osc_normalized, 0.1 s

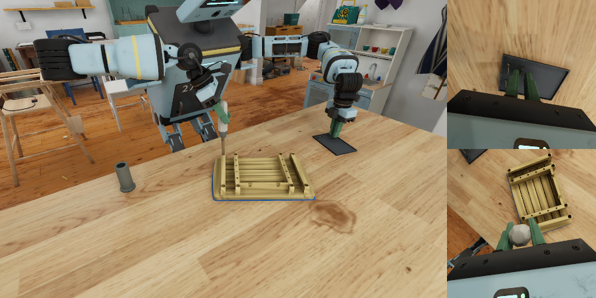R 461 -110 185, 32 40 -86, 78 -63 0, 30. L 574 347 32, 0 0 -100, 97 -26 0, 12. Base. Camera 1020 -490 506, -70 46 -55, 56 83 -1

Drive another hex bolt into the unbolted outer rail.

[-0.006, -0.001, -0.003, 0.000, 0.000, 0.000, 1.00, 0.000, 0.000, 0.000, 0.000, 0.000, 0.000, 0.78, 0.000, 0.000, 0.000]
